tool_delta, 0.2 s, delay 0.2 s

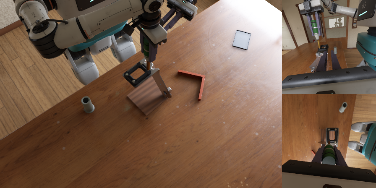R 25 760 557, 1 100 1, -55 0 83, 38. L 81 829 731, -65 17 -74, -75 -4 66, 17. Base. Camera 1828, 0 89 46, 100 0 0

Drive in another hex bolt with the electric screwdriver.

R500501503500500500490 L500500500 B500500500
